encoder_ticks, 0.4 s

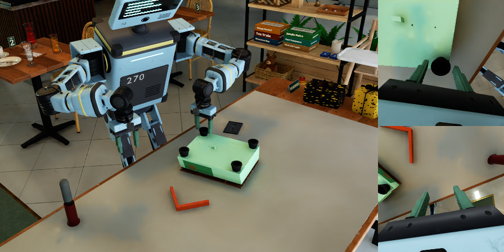R joints 107 51 -77 96 -93 99 42, 523 -304 231, 0 0 -100, 4 -100 0, 60. L joints 102 32 -92 110 -101 86 7, 439 113 120, 0 0 -100, -94 -33 0, 60. Torso joints 438. Base. Camera 1729 -794 1060, -73 47 -51, 56 83 -4
3265,2633,1170,3144,989,3170,2525,60,3210,2417,1004,3295,897,3024,2127,60,438,0,0,2048

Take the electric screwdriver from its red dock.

3258,2701,1178,3092,983,3164,2161,60,3259,2494,1046,3341,961,3071,2089,60,438,0,0,2048
